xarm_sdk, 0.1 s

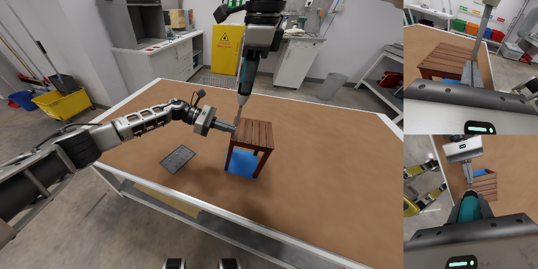R 460 -115 384, 0 0 -100, 96 -28 0, 34. L 465 -104 226, -29 -94 -18, -96 30 0, 2. Base. Head 0 44. Camera 122 0 531, 72 0 -70, 0 -100 0
right.set_servo_cartesian([460.4, -115.2, 384.3, 180.0, 0.1, 73.9])
right.set_gripper_position(263)
left.set_servo_cartesian([464.5, -104.0, 225.8, 178.9, -79.6, -106.2])
left.set_gripper_position(13)
base.move(0.0, 0.0, 0.0)
head.move(-0.1, 44.1)

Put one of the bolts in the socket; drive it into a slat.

right.set_servo_cartesian([460.5, -115.2, 385.2, 180.0, 0.1, 73.9])
right.set_gripper_position(9)
left.set_servo_cartesian([464.4, -103.9, 226.0, 179.0, -79.6, -106.3])
left.set_gripper_position(3)
base.move(-0.1, -0.1, 0.0)
